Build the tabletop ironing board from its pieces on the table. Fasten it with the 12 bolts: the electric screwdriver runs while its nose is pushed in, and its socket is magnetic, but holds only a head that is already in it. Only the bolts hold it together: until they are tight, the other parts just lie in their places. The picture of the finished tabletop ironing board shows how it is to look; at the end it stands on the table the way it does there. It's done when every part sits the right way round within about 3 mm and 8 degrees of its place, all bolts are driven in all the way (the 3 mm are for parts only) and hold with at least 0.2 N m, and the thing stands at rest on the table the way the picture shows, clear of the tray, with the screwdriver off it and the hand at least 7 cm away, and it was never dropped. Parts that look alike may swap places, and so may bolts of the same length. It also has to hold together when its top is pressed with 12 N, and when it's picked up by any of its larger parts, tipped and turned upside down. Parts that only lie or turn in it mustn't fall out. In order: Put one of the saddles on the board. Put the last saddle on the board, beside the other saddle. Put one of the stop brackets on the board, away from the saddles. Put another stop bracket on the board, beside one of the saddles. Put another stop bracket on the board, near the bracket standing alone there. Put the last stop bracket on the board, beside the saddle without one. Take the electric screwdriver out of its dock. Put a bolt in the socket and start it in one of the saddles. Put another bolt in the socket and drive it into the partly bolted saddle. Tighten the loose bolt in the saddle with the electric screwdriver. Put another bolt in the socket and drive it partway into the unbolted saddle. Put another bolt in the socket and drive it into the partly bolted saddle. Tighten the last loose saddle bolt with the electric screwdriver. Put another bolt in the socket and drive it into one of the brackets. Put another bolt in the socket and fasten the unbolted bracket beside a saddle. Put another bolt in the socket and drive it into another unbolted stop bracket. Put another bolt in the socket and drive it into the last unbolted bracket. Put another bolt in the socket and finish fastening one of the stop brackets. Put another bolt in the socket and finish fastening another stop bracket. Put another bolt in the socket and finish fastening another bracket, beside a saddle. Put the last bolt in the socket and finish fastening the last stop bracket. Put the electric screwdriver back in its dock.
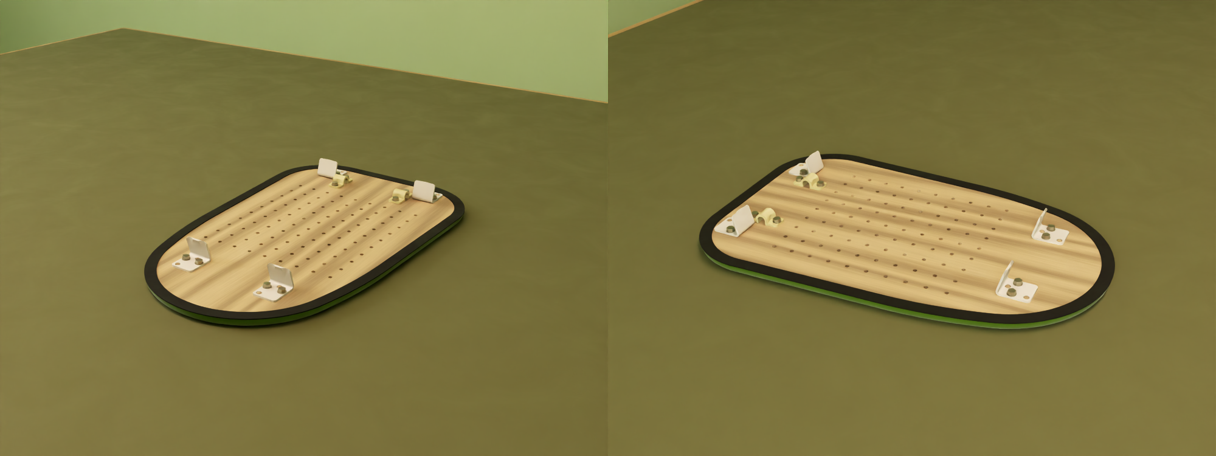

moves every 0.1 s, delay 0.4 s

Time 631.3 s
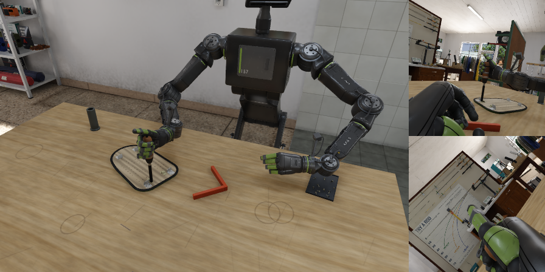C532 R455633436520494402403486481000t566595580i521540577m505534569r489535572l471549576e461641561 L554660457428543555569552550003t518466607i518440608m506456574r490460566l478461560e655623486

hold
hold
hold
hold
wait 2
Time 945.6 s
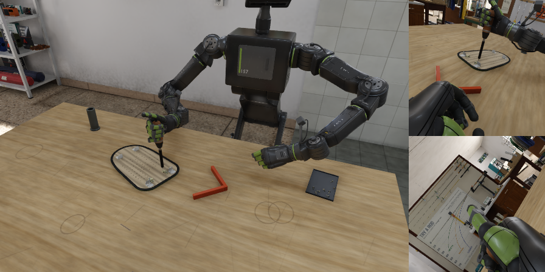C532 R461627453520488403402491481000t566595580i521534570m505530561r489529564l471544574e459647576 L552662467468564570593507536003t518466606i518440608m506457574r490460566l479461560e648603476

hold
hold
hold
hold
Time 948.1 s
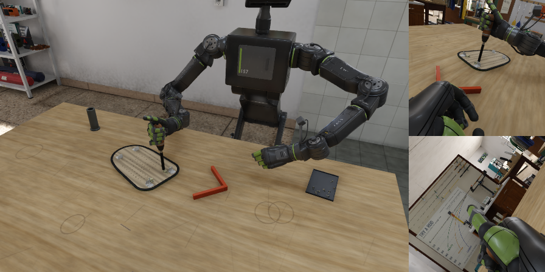C532 R461631454520488403402491481000t566595580i521534570m505530561r489529564l471544574e460648577 L552662467468564570593507536003t518466606i518440608m506457574r490460566l479461560e648603476

hold
hold
hold
hold
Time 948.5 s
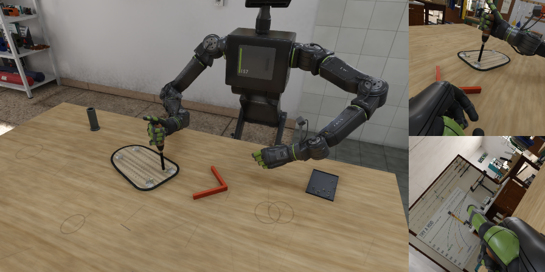C532 R461631454520488403402491481000t566595580i521534570m505530561r489529564l471544574e460648577 L552662467468564570593507536003t518466606i518440608m506457574r490460566l479461560e648603476

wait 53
R500499501
hold
R500500501e498498498
R500501500
R500501500
R501500501
hold
hold
hold
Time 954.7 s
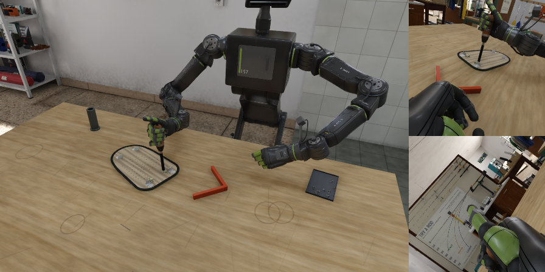C532 R461631454520488403402491481000t566595580i521534570m505530561r489529564l471544574e460648577 L552662467468564570593507536003t518466606i518440608m506457574r490460566l479461560e648603476

hold
hold
hold
hold
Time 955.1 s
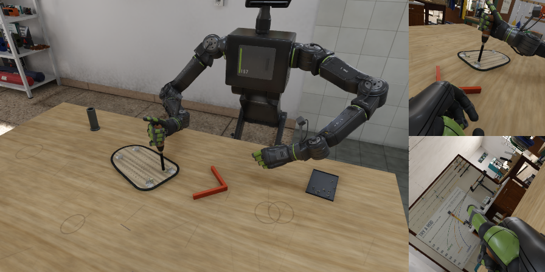C532 R461631454520488403402491481000t566595580i521534570m505530561r489529564l471544574e460648577 L553662467468564570593508536003t518466606i518440608m506457574r490460566l479461560e648603476

hold
hold
hold
hold
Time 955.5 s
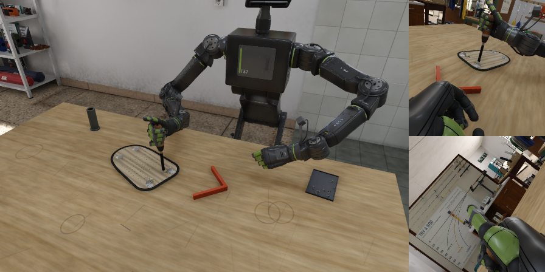C532 R462631454520488403402491481000t566595580i521534570m505530561r489529564l471544574e460648577 L553662467468564570593508536003t518466606i518440608m506457574r490460566l479461560e648603476

hold
hold
hold
hold
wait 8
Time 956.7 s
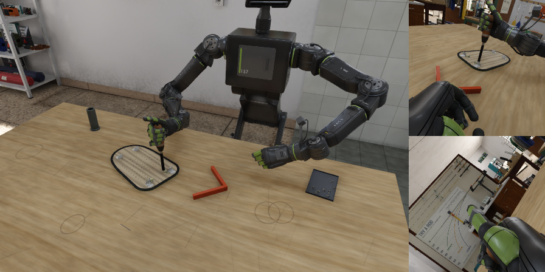C532 R462631454520488403402491481000t566595580i521534570m505530561r489529564l471544574e460648577 L553662467468564570593508536003t518466606i518440608m506457574r490460566l479461560e648603476

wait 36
R500498501
R500496502
hold
hold
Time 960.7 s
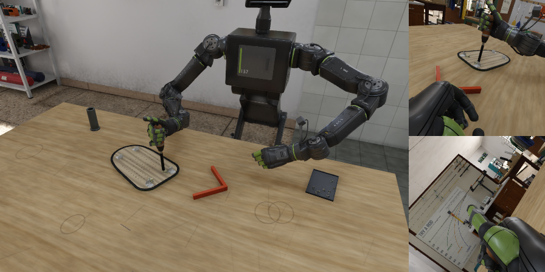C532 R462631454520488403402491481000t566595580i521534570m505530561r489529564l471544574e460648577 L553662467468564570593508536003t518466606i518440608m506457574r490460566l479461560e648603476

R501498502
R501501502
R501501501
hold
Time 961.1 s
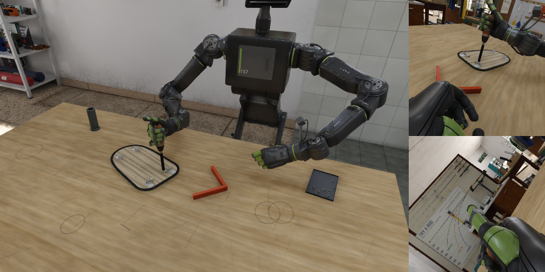C532 R461631454520488403402491481000t566595580i521534570m505530561r489529564l471544574e460648577 L552662467468564570593507536003t518466606i518440608m506457574r490460566l479461560e648603476

hold
hold
hold
hold
hold
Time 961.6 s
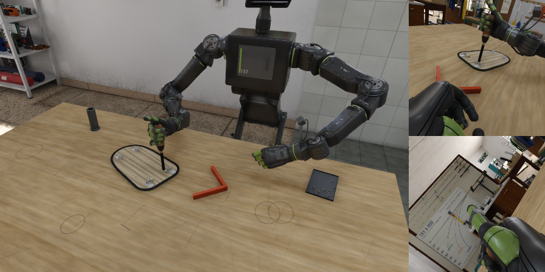C532 R462631454520488403402490481000t566595580i521534570m505530561r489529564l471544574e460648577 L553662467468564570593508536003t518466606i518440608m506457574r490460566l479461560e648603476

hold
hold
hold
hold
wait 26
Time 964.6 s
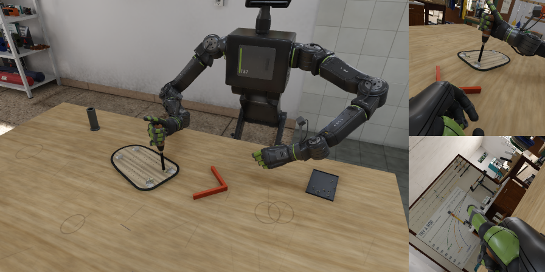C532 R462631454520488403402490481000t566595580i521534570m505530561r489529564l471544574e460648577 L553662467468564570593508536003t518466606i518440608m506457574r490460566l479461560e648603476

hold
hold
hold
hold
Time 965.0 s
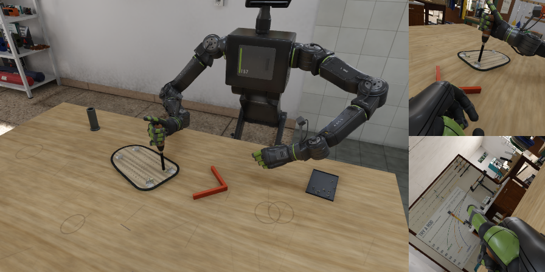C532 R462631454520488403402490481000t566595580i521534570m505530561r489529564l471544574e460648577 L553662467468564570593508536003t518466606i518440608m506457574r490460566l479461560e648603476

hold
hold
hold
hold
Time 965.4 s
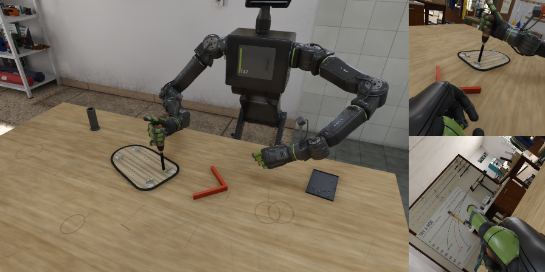C532 R462631454520488403402490481000t566595580i521534570m505530561r489529564l471544574e460648577 L553662467468564570593508536003t518466606i518440608m506457574r490460566l479461560e648603476

hold
hold
hold
hold
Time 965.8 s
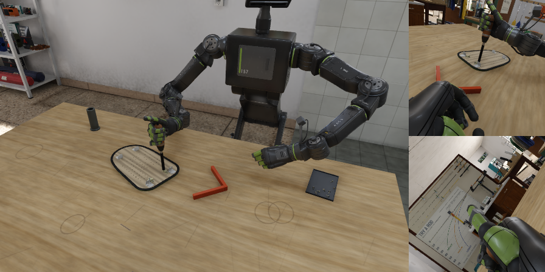C532 R462631454520488403402490481000t566595580i521534570m505530561r489529564l471544574e460648577 L553662467468564570593508536003t518466606i518440608m506457574r490460566l479461560e648603476

hold
hold
hold
hold
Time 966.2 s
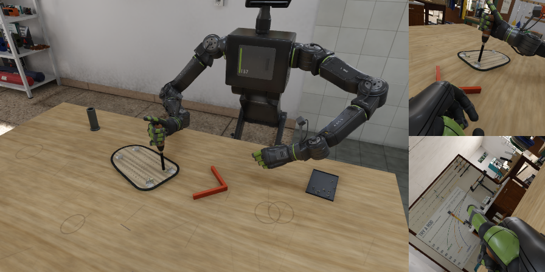C532 R462631454520488403402490481000t566595580i521534570m505530561r489529564l471544574e460648577 L553662467468564570593508536003t518466606i518440608m506457574r490460566l479461560e648603476

hold
hold
hold
hold
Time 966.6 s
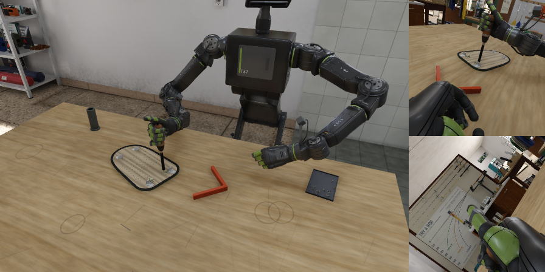C532 R462631454520488403402490481000t566595580i521534570m505530561r489529564l471544574e460648577 L553662467468564570593508536003t518466606i518440608m506457574r490460566l479461560e648603476

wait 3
R500499501
R499497501
hold
hold
R500497501
hold
R500499501
R500501501
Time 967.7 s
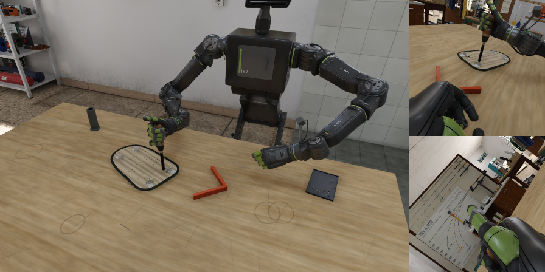C532 R461631454520488403402491481000t566595580i521534570m505530561r489529564l471544574e460648577 L552662467468564570593507536003t518466606i518440608m506457574r490460566l479461560e648603476

hold
hold
hold
hold
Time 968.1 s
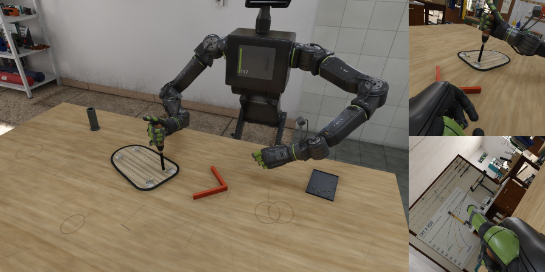C532 R461631454520488403402491481000t566595580i521534570m505530561r489529564l471544574e460648577 L552662467468564570593507536003t518466606i518440608m506457574r490460566l479461560e648603476

hold
hold
hold
hold
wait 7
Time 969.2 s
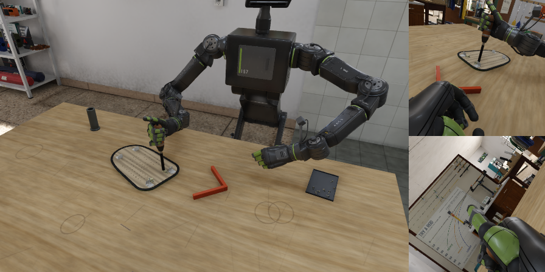C532 R461631454520488403402491481000t566595580i521534570m505530561r489529564l471544574e460648577 L553662467468564570593507536003t518466606i518440608m506457574r490460566l479461560e648603476

hold
hold
hold
hold
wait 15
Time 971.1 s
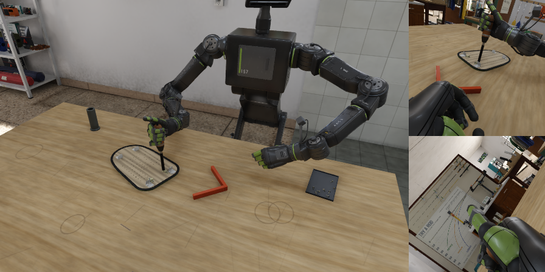C532 R461631454520488403402491481000t566595580i521534570m505530561r489529564l471544574e460648577 L553662467468564570593508536003t518466606i518440608m506457574r490460566l479461560e648603476

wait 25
R500500501
hold
R500502501499500499500
R500505501
R500507501498500499500r500502496
R500508501
R500508502498500499500
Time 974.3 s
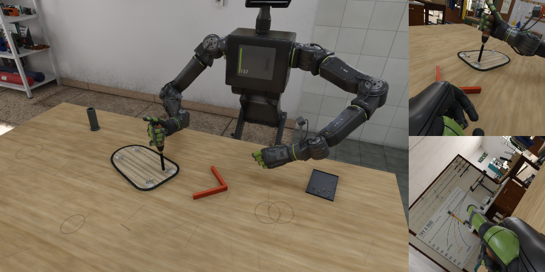C532 R461631454520488403402491481000t566595580i521534570m505530561r489529564l471544574e460648577 L553662467468564570593508536003t518466606i518440608m506457574r490460566l479461560e648603476

R500509502r500502496
hold
R499509501497501498500
hold
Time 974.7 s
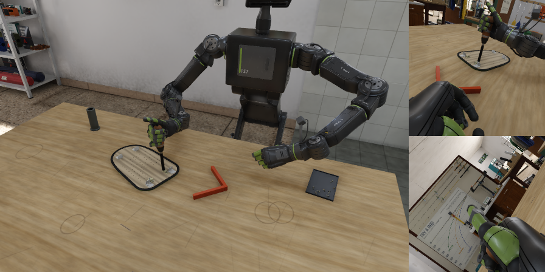C532 R461632454520487403402490481000t566595580i521534570m506530561r489529563l471544574e461649577 L553662467468564570593508536003t518466606i518440608m506457574r490460566l479461560e648603476

R500509501498500498500
hold
hold
hold
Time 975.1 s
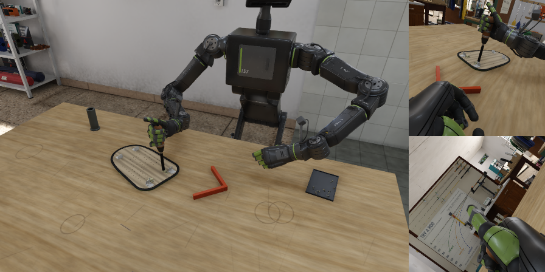C532 R461632454519486403402490482000t566595580i521534570m506530561r489529563l471544574e461649577 L553662467468564570593508536003t518466606i518440608m506457574r490460566l479461560e648603476

hold
R500508500
R499508500
hold
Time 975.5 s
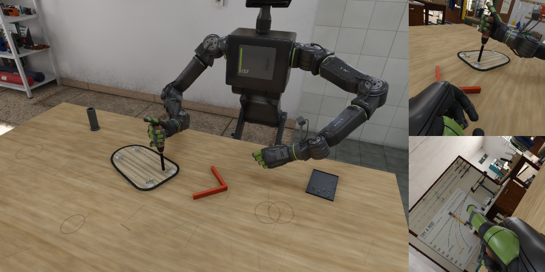C532 R462633454520487403402490482000t566595580i521534570m506530561r489529563l471544574e461649577 L553662467468564570593508536003t518466606i518440608m506457574r490460566l479461560e648603476

hold
R500507501
hold
R500507501498500499500
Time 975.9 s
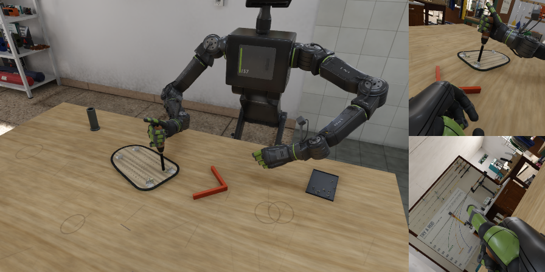C532 R461633454520487403402490482000t566595580i521534570m506530561r489529563l471544574e461649577 L553662467468564570593508536003t518466606i518440608m506457574r490460566l479461560e648603476

hold
hold
hold
hold
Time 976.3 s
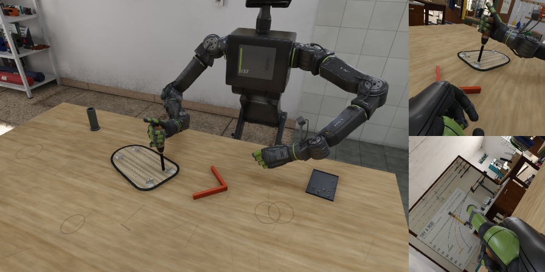C532 R462633454520487403402490481000t566595580i521534570m506530561r489529563l471544574e461649577 L553662467468564570593508536003t518466606i518440608m506457574r490460566l479461560e648603476

hold
hold
hold
hold
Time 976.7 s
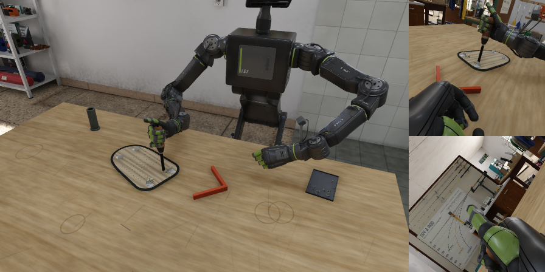C532 R462633454520487403402490481000t566595580i521534570m506530561r489529563l471544574e461649577 L553662467468564570593508536003t518466606i518440608m506457574r490460566l479461560e648603476

hold
hold
hold
Ri500501496r500502496
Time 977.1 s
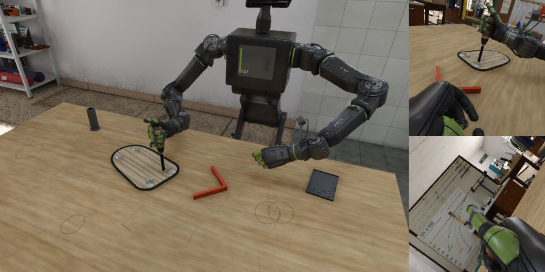C532 R462633454520487403402490481000t566595580i521534570m506530561r489529563l471544574e461649577 L553662467468564570593508536003t518466606i518440608m506457574r490460566l479461560e648603476

hold
R499504501
R500501500499500499500
R500497500500500499500
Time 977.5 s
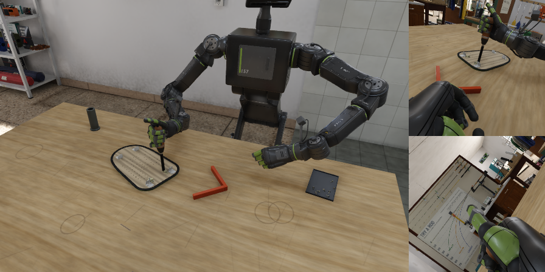C532 R462633454520487403402490481000t566595580i521534570m506530561r489528563l471544574e461649577 L553662467468564570593508536003t518466606i518440608m506457574r490460566l479461560e648603476

R499496500500500499500
R499496500500501500500
hold
R500499502498500500500
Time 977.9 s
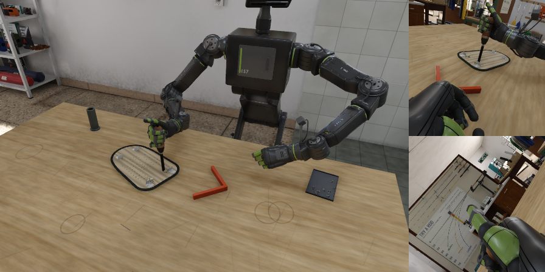C532 R462633454520488403402491481000t566595580i521534570m506530561r489528563l471544574e461648577 L553662467468564570593507536003t518466606i518440608m506457574r490460566l479461560e648603476

R500507504496500499500
R501513505495500498500
R501511502497500499500
R501509500500500499500r499502496
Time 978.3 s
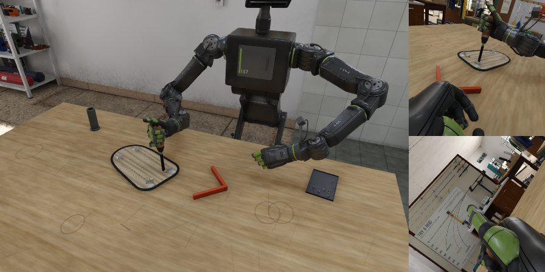C532 R461632454519488403402491482000t566595580i521534569m505530561r489528563l471544574e461649577 L552662467468564570593507536003t518466606i518440608m506457574r490460566l479461560e648603476

R500508499r499502495 L499500499
R499506499499500498500
R499503499500500499500
R500500500500500499500
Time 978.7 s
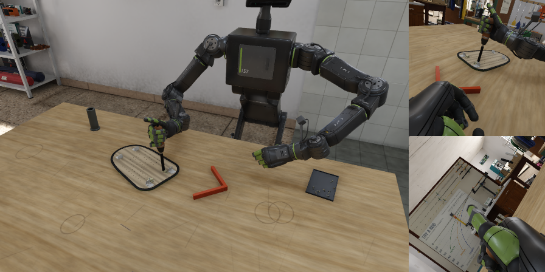C532 R462633455520486403402490482000t567595580i521534569m506530561r489528562l471544574e462650578 L553662467468564570593508536003t518466606i518440608m506457574r490460566l479461560e648603476

R500497500500500499500
R500496501
R500497502
hold
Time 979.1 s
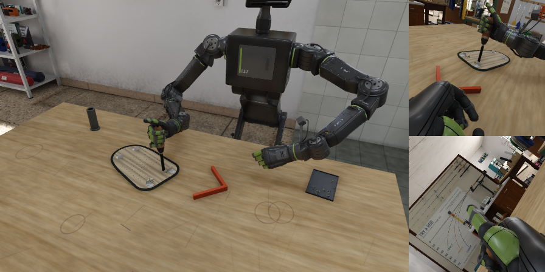C532 R461633454520488403402490481000t567595580i521534569m506530561r489528562l471544574e461649577 L553662467468564570593508536003t518466606i518440608m506457574r490460566l479461560e648603476

hold
hold
hold
hold
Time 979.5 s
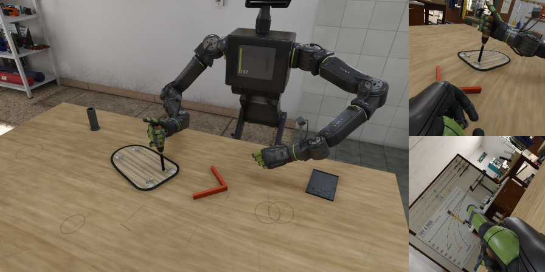C532 R461632454520488403402491481000t566595580i521534569m505530561r489528562l471544574e461649577 L553662467468564570593507536003t518466606i518440608m506457574r490460566l479461560e648603476

hold
hold
hold
hold
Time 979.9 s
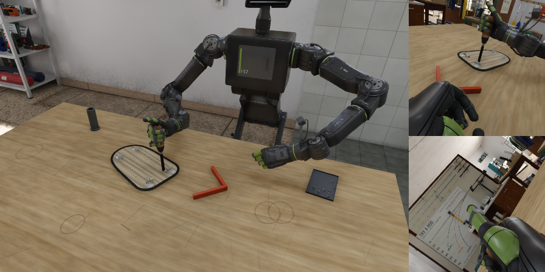C532 R461632454520487403402491481000t566595580i521534569m505530561r489528562l471544574e461649577 L553662467468564570593507536003t518466606i518440608m506457574r490460566l479461560e648603476

hold
hold
hold
hold
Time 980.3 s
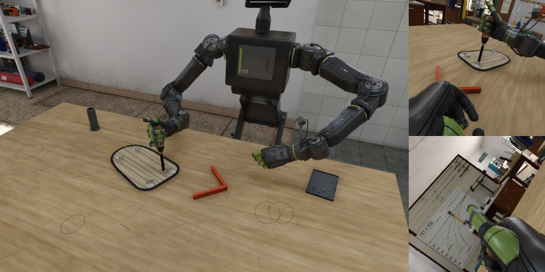C532 R461632454520487403402491481000t566595580i521534569m505530561r489528562l471544574e461649577 L553662467468564570593507536003t518466606i518440608m506457574r490460566l479461560e648603476

hold
hold
hold
hold
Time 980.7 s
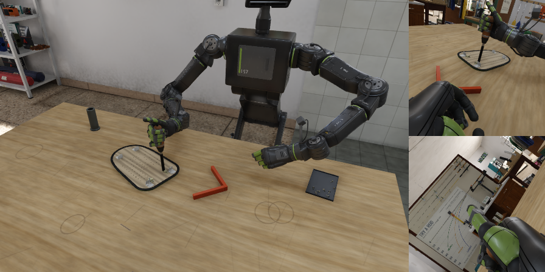C532 R461632454520487403402491481000t566595580i521534569m505530561r489528562l471544574e461649577 L553662467468564570593507536003t518466606i518440608m506457574r490460566l479461560e648603476

hold
hold
hold
hold
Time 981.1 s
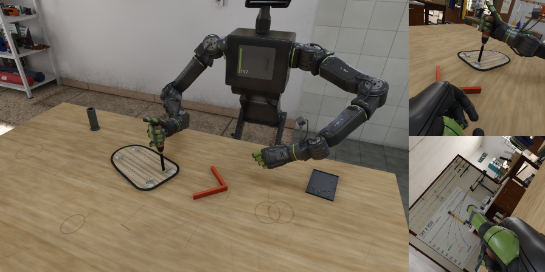C532 R461632454520487403402491481000t566595580i521534569m505530561r489528562l471544574e461649577 L553662467468564570593507536003t518466606i518440608m506457574r490460566l479461560e648603476

hold
hold
hold
hold
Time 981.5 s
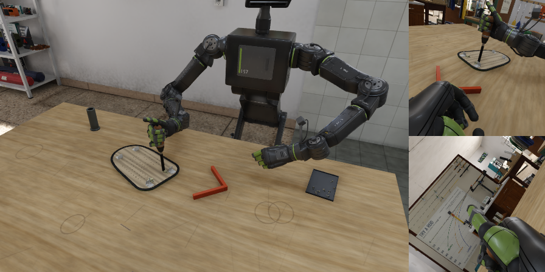C532 R461632454520487403402491481000t566595580i521534569m505530561r489528562l471544574e461649577 L553662467468564570593507536003t518466606i518440608m506457574r490460566l479461560e648603476

hold
hold
hold
R500498502
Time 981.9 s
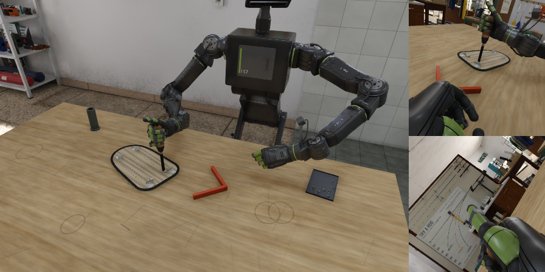C532 R461632454520487403402491481000t566595580i521534569m505530561r489528562l471544574e461649577 L553662467468564570593507536003t518466606i518440608m506457574r490460566l479461560e648603476

R499497506497501499500
R497497511494501498500
R497497515493500498500
R496497516492500497500
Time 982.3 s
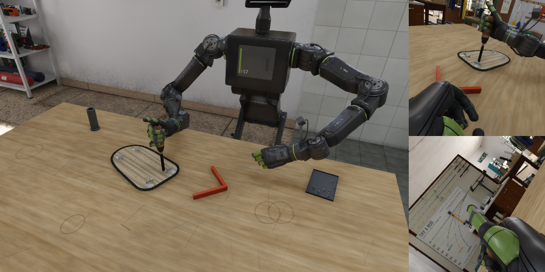C532 R461632454520487403402491481000t566595580i521534569m505530561r489528562l471544574e461649577 L553662467468564570593507536003t518466606i518440608m506457574r490460566l479461560e648603476

R496498516491500497500
R496498516492500498500
R497499516492501498500
R497498516491501497500e502502508
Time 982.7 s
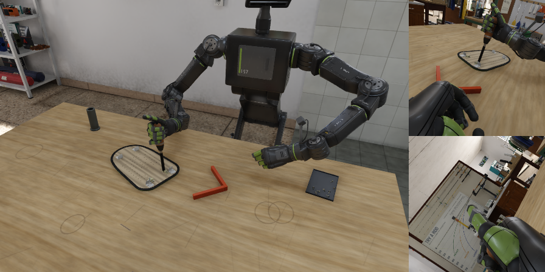C532 R460631459519476405402492483000t566595580i521534569m505530561r489528562l471544574e463651582 L553662467468564570593508536003t518466606i518440608m506457574r490460566l479461560e648603476

R496499515492500497500
R496499514492500498500
R497497512493500498500
R498494509495500498500
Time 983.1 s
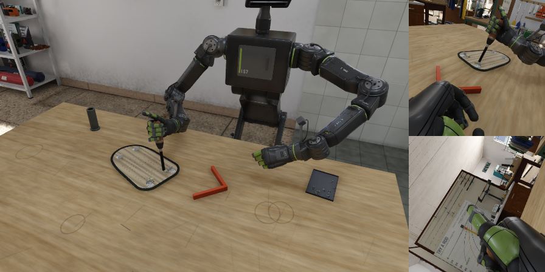C532 R459630466517464408401493485000t566595580i521534569m505530561r489528562l471544574e464653586 L553662467468564570593507536003t518466606i518440608m506457574r490460566l479461560e648603476

R499489504
R501484500500500501500
R506488489506500503500
R511493479511500505500
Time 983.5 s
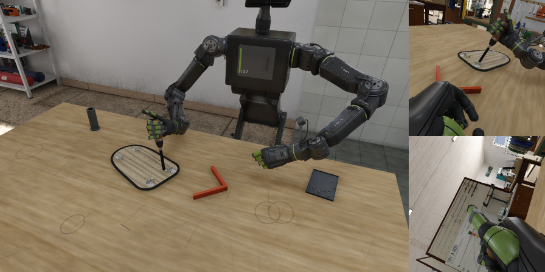C532 R457629471516454413401494485000t566595580i521534569m505530561r489528562l471544574e465654589 L553662467468564570593507536003t518466606i518440608m506457574r490460566l479461560e648603476

R515498474514500505500
R516500472515500506500
R516501472515499506500
R515500474515500506500
